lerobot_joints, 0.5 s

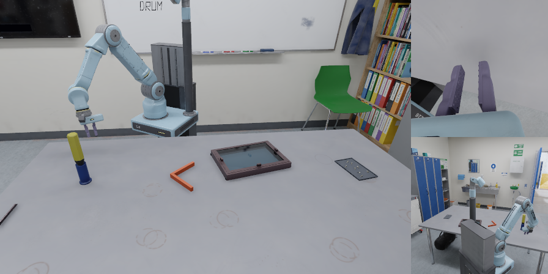R joints 11 30 5 112 17 38 81, 551 -11 856, 15 27 -95, 86 -50 0, 22. Torso joints 431. Base. Camera 1233 964 1414, -78 -40 -48, -45 89 0
{"j1.pos": 11.3, "j2.pos": 30.5, "j3.pos": 4.8, "j4.pos": 112.2, "j5.pos": 16.8, "j6.pos": 38.5, "j7.pos": 80.7, "grip.pos": 30, "t1.pos": 430.6, "forward.pos": 0.0, "left.pos": 0.0, "turn_left.pos": 0.0}

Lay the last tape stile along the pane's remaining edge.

{"j1.pos": 9.3, "j2.pos": 33.4, "j3.pos": 3.3, "j4.pos": 108.8, "j5.pos": 24.8, "j6.pos": 30.5, "j7.pos": 88.2, "grip.pos": 31, "t1.pos": 430.5, "forward.pos": 0.0, "left.pos": 0.0, "turn_left.pos": 0.0}
